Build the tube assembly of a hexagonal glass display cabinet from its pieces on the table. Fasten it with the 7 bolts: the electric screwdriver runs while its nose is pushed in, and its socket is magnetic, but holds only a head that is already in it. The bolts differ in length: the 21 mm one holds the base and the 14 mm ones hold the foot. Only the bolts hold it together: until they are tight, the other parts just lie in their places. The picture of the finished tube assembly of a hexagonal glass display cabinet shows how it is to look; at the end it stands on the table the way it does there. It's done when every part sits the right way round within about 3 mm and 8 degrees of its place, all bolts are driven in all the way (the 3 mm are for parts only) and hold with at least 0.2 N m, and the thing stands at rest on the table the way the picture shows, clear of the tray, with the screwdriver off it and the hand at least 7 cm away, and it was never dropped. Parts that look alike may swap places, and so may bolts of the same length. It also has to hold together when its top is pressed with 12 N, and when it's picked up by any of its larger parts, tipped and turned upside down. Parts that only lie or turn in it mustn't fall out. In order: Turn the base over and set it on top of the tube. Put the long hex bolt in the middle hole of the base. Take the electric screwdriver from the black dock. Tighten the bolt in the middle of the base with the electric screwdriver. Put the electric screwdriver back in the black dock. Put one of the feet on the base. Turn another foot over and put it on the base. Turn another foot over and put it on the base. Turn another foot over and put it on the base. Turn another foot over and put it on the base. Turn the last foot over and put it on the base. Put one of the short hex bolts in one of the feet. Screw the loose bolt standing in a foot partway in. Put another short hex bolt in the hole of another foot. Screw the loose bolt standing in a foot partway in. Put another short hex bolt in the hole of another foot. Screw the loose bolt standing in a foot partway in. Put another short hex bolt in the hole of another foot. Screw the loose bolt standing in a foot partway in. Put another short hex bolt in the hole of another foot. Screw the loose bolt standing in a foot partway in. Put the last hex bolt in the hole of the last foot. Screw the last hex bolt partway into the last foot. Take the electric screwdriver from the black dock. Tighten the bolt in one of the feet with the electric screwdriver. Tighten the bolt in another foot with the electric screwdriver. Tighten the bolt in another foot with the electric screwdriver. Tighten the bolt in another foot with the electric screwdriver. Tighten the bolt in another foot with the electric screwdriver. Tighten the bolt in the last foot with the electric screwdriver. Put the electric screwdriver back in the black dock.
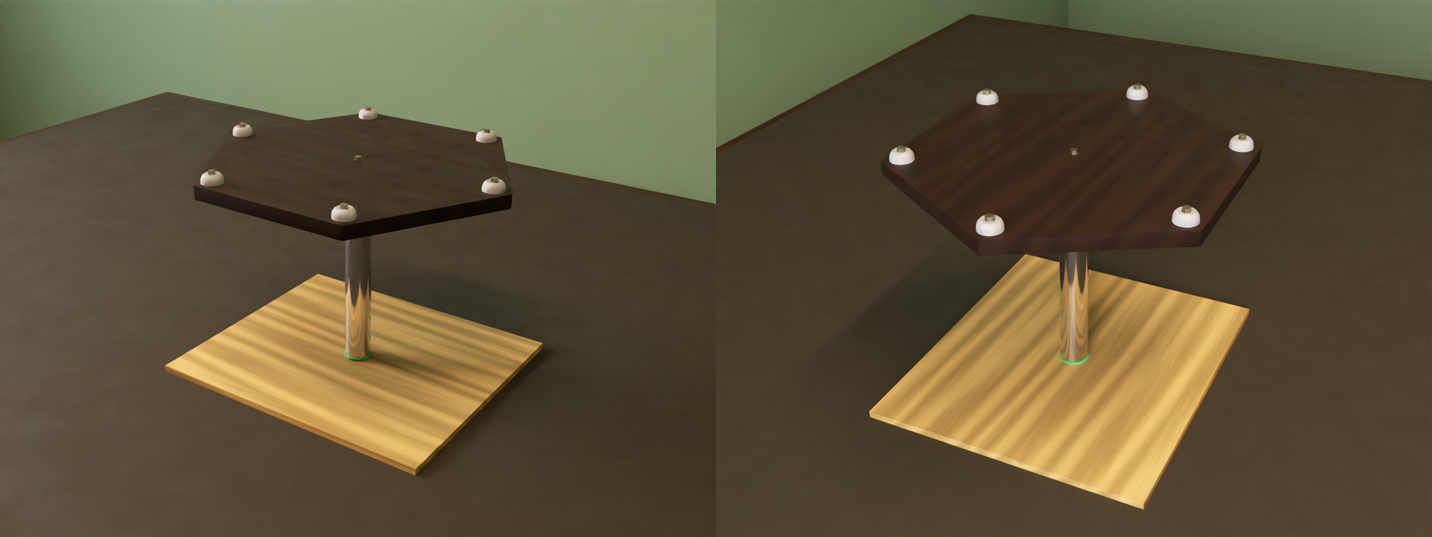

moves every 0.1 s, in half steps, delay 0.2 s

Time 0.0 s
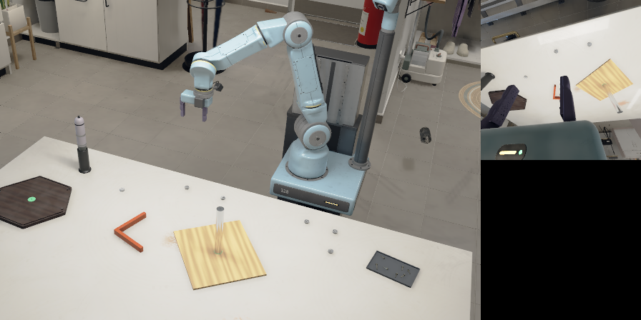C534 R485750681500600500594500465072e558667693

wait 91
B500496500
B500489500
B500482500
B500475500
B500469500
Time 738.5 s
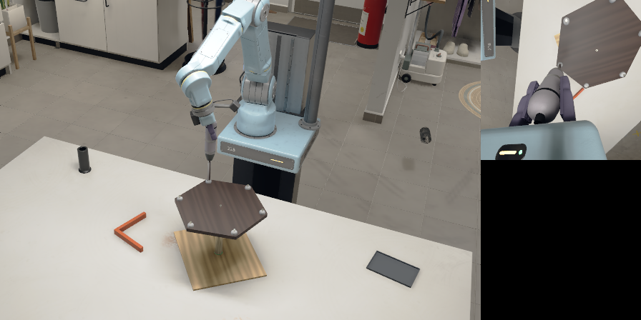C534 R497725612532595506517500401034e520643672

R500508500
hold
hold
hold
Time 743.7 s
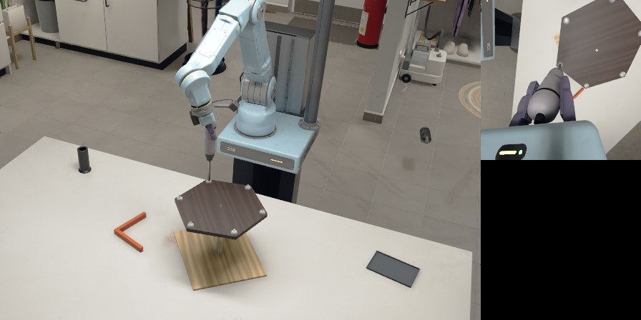C534 R497725612532595504517499401034e517643674

R492500519488500496500
R492500519488500496500
R490500518489500494500
R492502519489500494500
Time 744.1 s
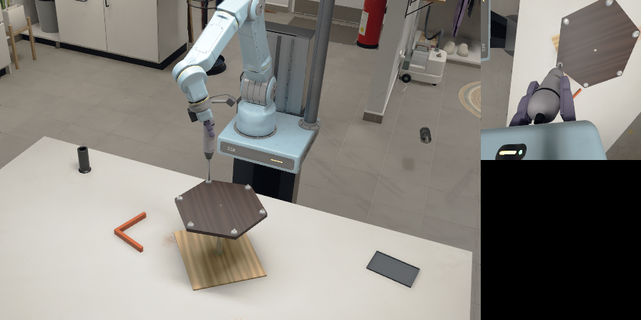C534 R495725616536593497516490402034e517641678

R492504519488500496500
R493502517488500496500
R491502516489500494500
R491504516489500494500
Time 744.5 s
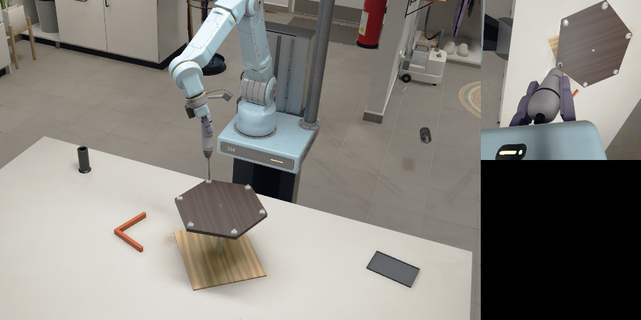C534 R494725619539591488516481403034e516639683

R492504519488500496500
R493504517488500496500
R491504516489500494500
R492502514491500495500
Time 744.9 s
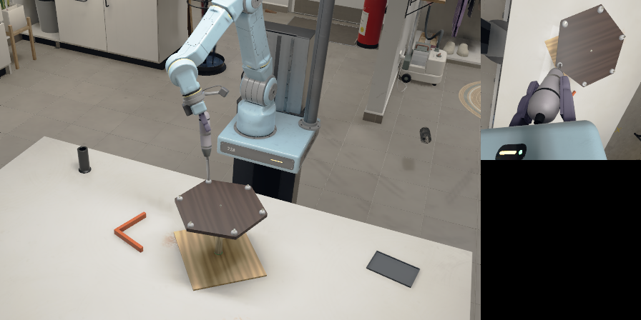C534 R492725623543588480515471405034e515638687

R495500513491500495500
R496494512492500498500
R496490507496500498500
R497486505
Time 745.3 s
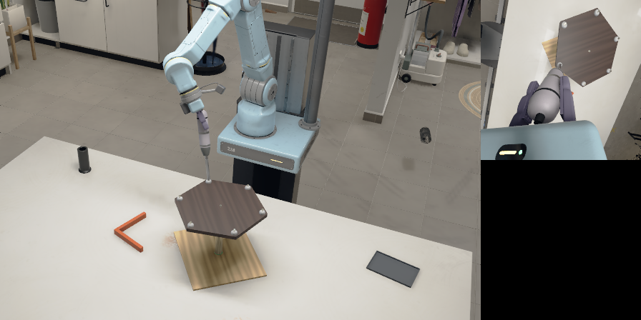C534 R490726626546585474514464408034e514638690

R499486502498500499500
R500488500
R500492500
R502492496502502501500
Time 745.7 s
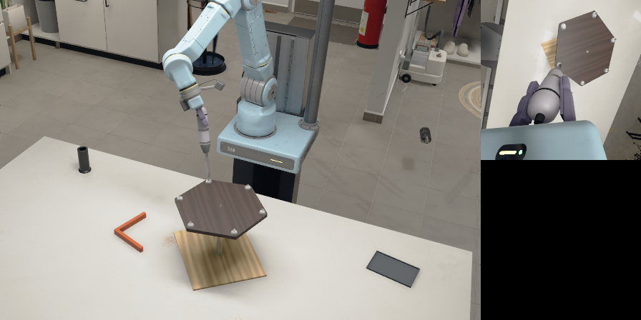C534 R490723627547584472514462408034e514637691

R510488494504506502500
R527486483510514503500
R546486470514522503500
R566490458519528506500
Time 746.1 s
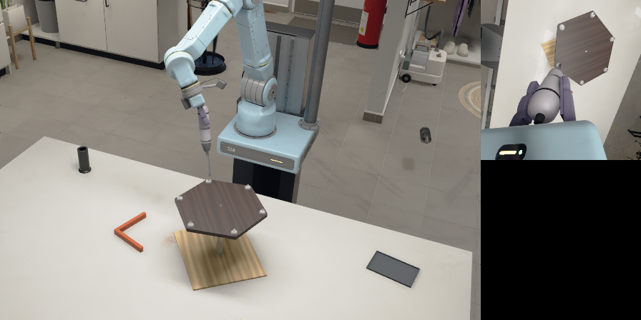C534 R492721626545585473511465407034e515636692

R579492452526534507500
R586494446529538505500
R586498446529540502500
R574502456524534502500
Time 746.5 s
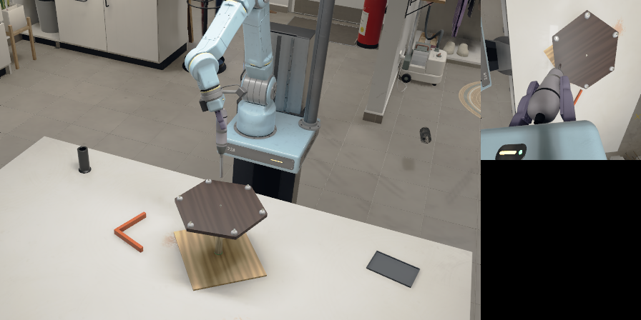C534 R507719616535591479490481402034e522636692

R562504465521528500500
R536504479512518499500
R517504489507508499500
R506500497503504499500
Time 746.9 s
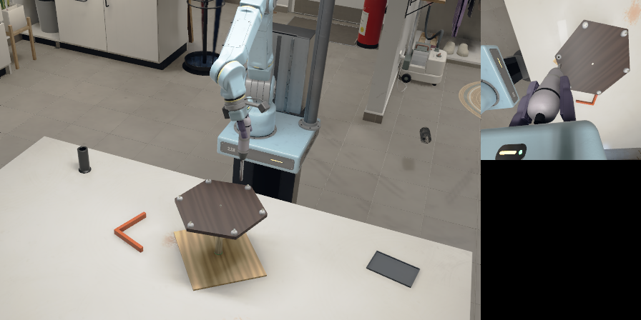C534 R522720607531594488468498405034e527637685

R503500499
hold
hold
hold
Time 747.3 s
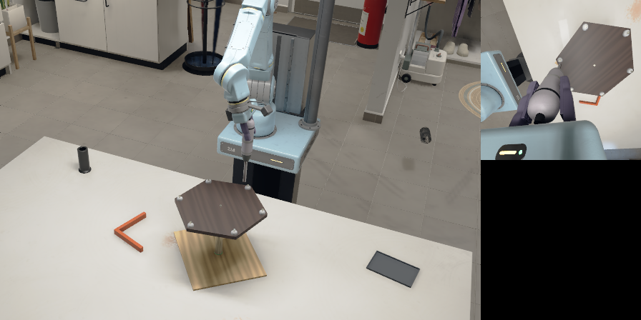C534 R523721606531594488465500406034e528638683

R500498500
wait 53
R503498499
R506500497
R509500496
R509502496
R508502498
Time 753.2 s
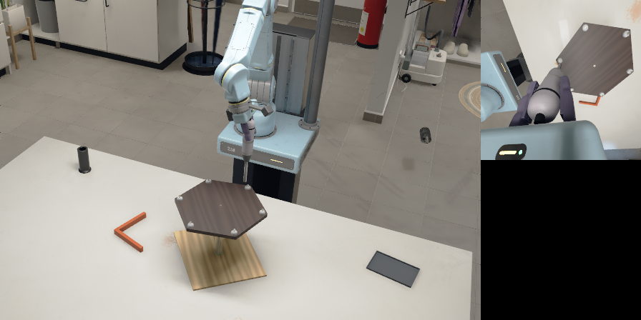C534 R524721606531594488465500406034e528638683

R507502495
R506502497
R505502498
R503504499
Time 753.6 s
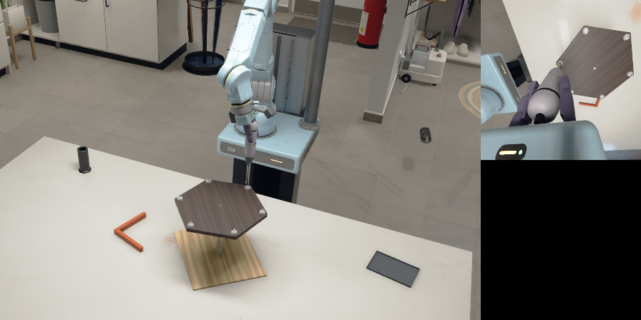C534 R525722605531594488465500406034e529638682

R500506500
R500506500
R500498500
hold
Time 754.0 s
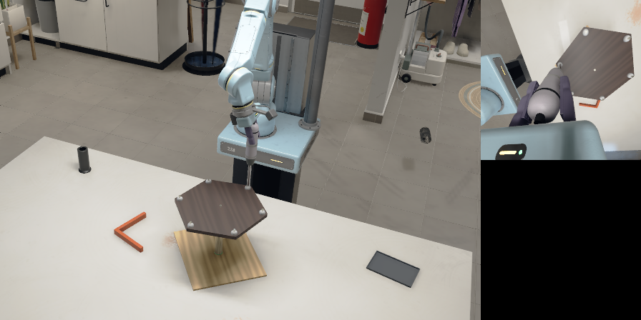C534 R526723604531594488465500406034e529638681

hold
hold
hold
hold
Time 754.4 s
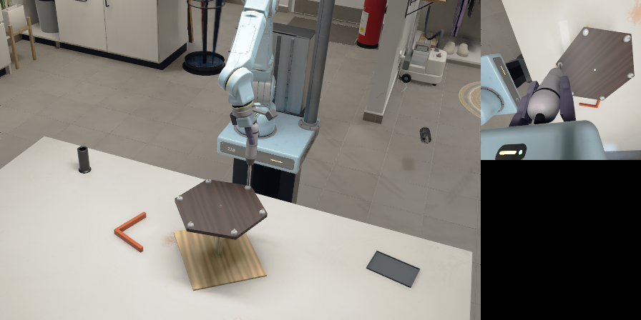C534 R526723604531594488465500406034e529639681

hold
hold
R500500500
R500504500
R500506500
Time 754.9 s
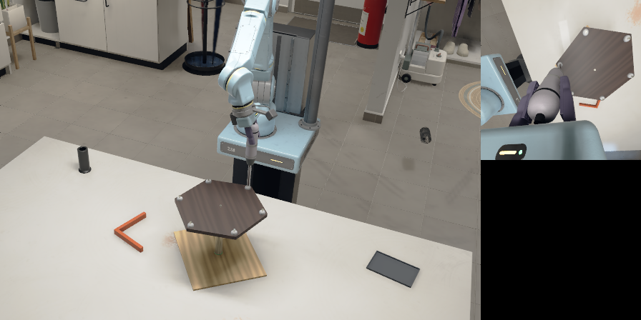C534 R526723604531594488465500406034e529639681

hold
R500506500
hold
R500506500
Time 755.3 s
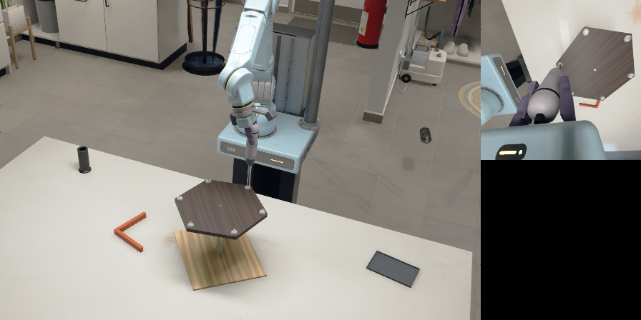C534 R526723604531594489465500406034e529639681

R500506500
hold
R501506498501500498500
hold
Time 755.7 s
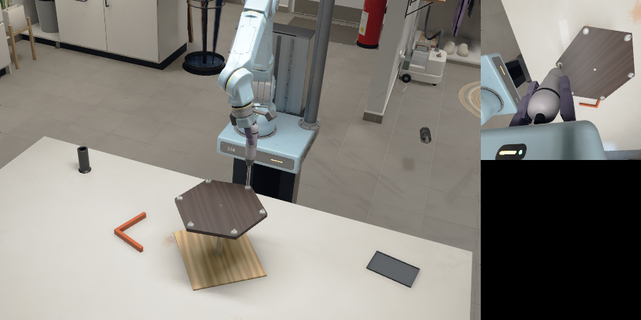C534 R526724604530595489465500406034e529639681

hold
R501506503
R502508501
hold
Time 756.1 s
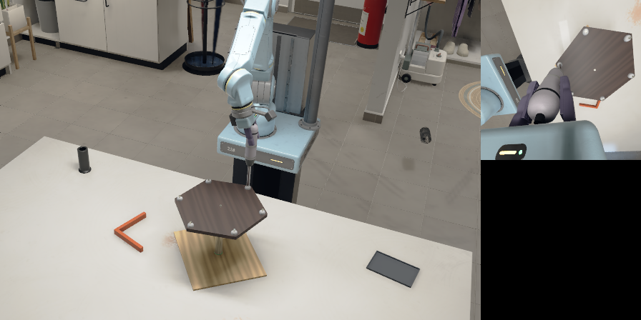C534 R526724604531595489465500406034e528639680

hold
hold
hold
R501508498
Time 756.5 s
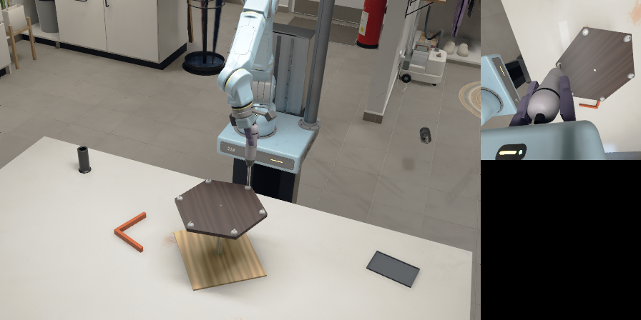C534 R526724604531594488465500406034e528639681

hold
hold
hold
hold
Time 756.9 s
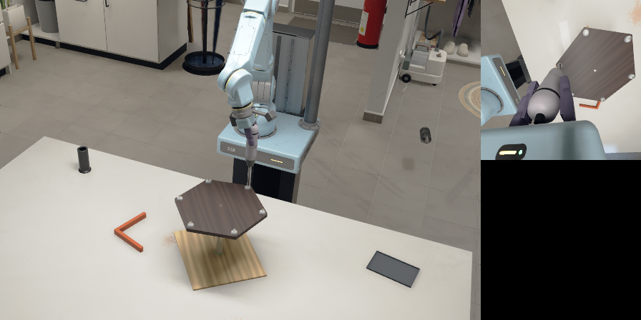C534 R526724604531594488465500406034e528639680

hold
hold
hold
hold
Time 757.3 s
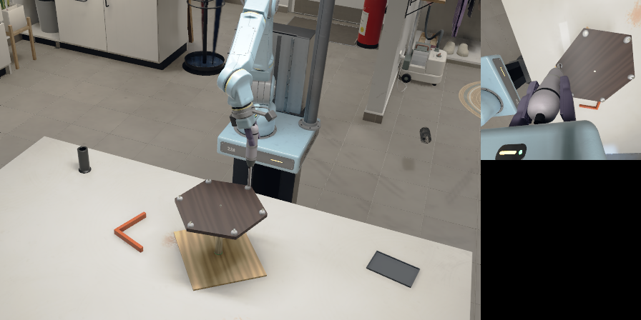C534 R526724604531594488465499406034e528639681

hold
R500508500
hold
hold
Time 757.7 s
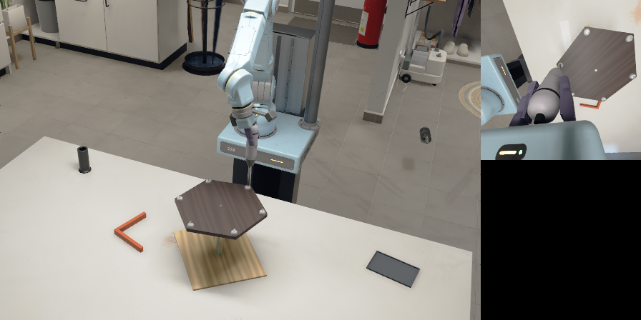C534 R526724604532594489465501406034e528639680

hold
R499508497
hold
hold
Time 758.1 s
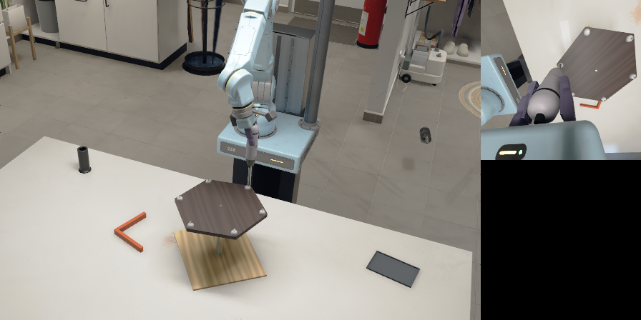C534 R526724604532594489465501406034e528639680

hold
hold
hold
hold
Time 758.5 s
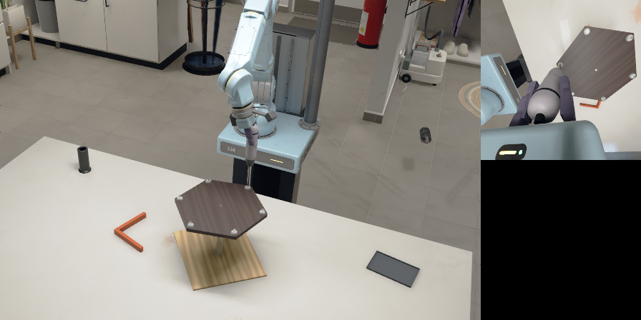C534 R526724604531594489465501406034e528639680

hold
hold
hold
hold
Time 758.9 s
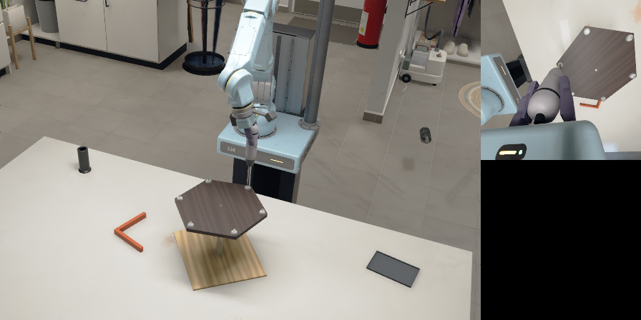C534 R526724604531594489465501406034e528639680

hold
hold
hold
hold
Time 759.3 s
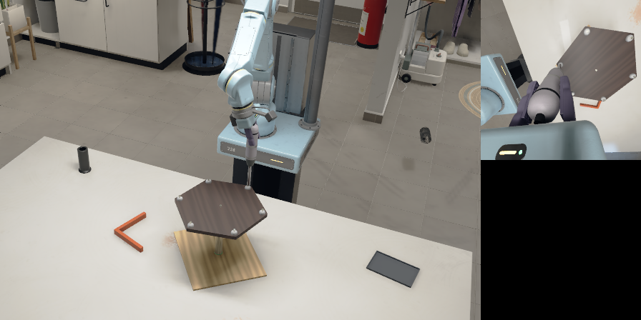C534 R526724604531594489465501406034e528639680

hold
hold
hold
hold
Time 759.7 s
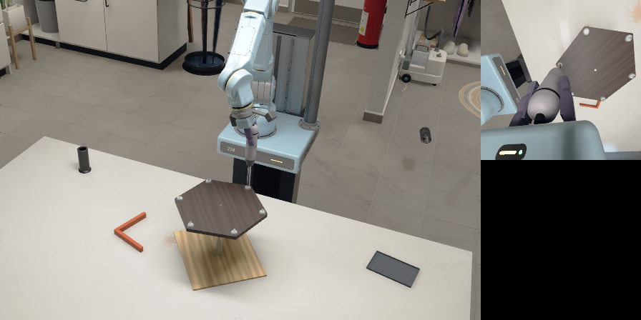C534 R526724604531595489465501406034e528639680

hold
hold
hold
hold
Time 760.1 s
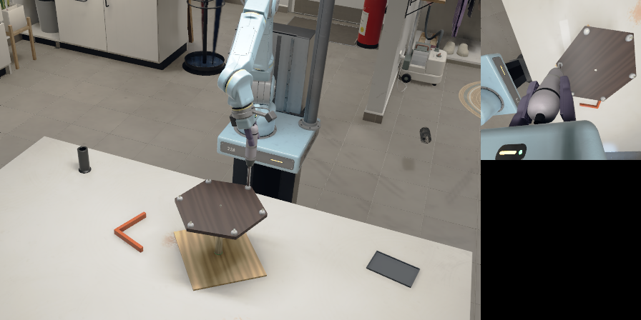C534 R526724604531595489465501406034e528639680

hold
hold
R498506495
R499506493
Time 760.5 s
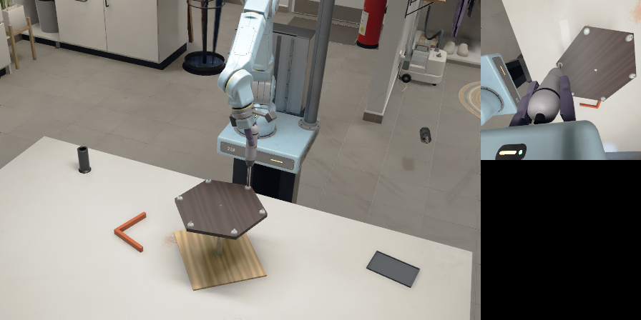C534 R526725604531595489465501406034e528639680

R501508494
R504508497
R504506500
hold
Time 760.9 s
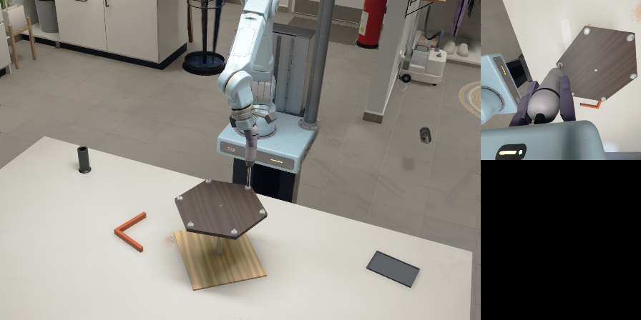C534 R526725604531595491465502406034e528639679

R502506501
R501506503
R501506503
R499508502
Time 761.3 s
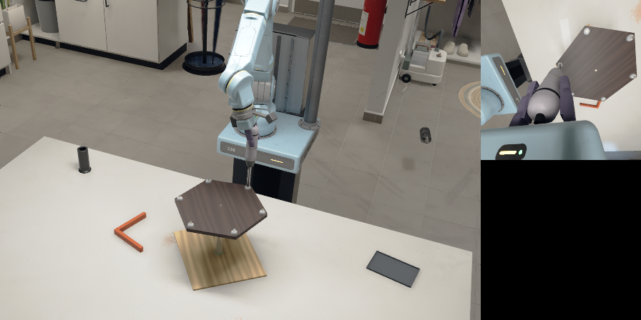C534 R526725604530595490465501406034e529639679

R497508501
hold
R496506498
R497508496
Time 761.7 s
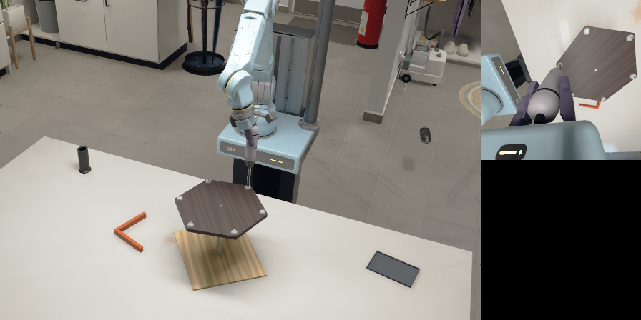C534 R526725604531594489465500406034e528639680

R498508495
hold
R503506499
hold
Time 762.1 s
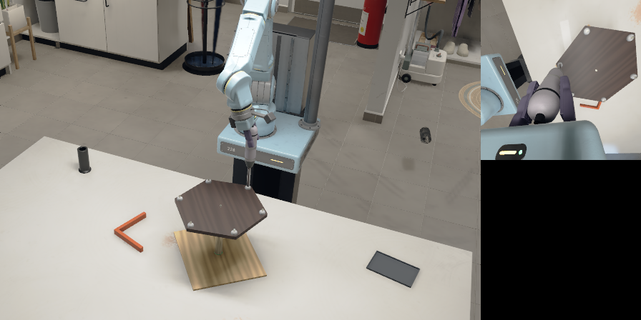C534 R526725604532594490465502406034e528639679

hold
R501508498
hold
hold
